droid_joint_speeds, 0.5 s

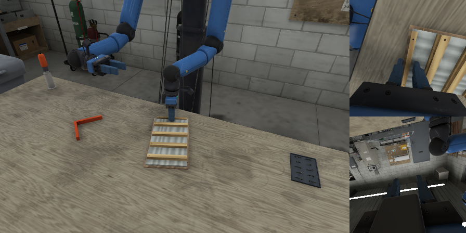R joints 7 22 67 89 -97 89, 567 -55 300, 0 100 -2, -100 0 0, 42. L joints -16 2 86 0 -87 -52, 429 113 31, 0 0 -100, 93 37 0, 26. Torso joints 762. Base. Camera 1240 503 665, -74 -34 -58, -42 91 1

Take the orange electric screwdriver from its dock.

[0.32, -0.11, 0.39, -0.43, -0.27, -0.08, 0.32, 0.00, -0.02, 0.22, 0.00, -0.21, 0.00, 0.72, 0.000, 0.000, 0.000, 0.000]
